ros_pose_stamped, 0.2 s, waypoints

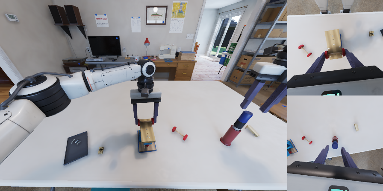R 455 -439 244, 0 0 -100, -35 -94 0, 52. L 495 -11 122, -11 -1 -99, -11 99 0, 81. Base. Camera 159 0 489, 84 0 -54, 0 -100 0
right_pose: {position: {x: 0.4548, y: -0.4394, z: 0.2440}, orientation: {x: 0.984, y: -0.178, z: 0.001, w: 0.002}}
right_gripper: {position: 0.0522}
left_pose: {position: {x: 0.4951, y: -0.0107, z: 0.1221}, orientation: {x: 0.053, y: -0.997, z: 0.004, w: 0.053}}
left_gripper: {position: 0.0811}
base: {forward: 0.0000, left: 0.0000, turn_left: 0.000}

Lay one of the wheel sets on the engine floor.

left_pose: {position: {x: 0.4952, y: -0.0112, z: 0.1174}, orientation: {x: 0.053, y: -0.997, z: 0.005, w: 0.053}}
left_gripper: {position: 0.0711}
base: {forward: -0.0001, left: 0.0000, turn_left: 0.000}
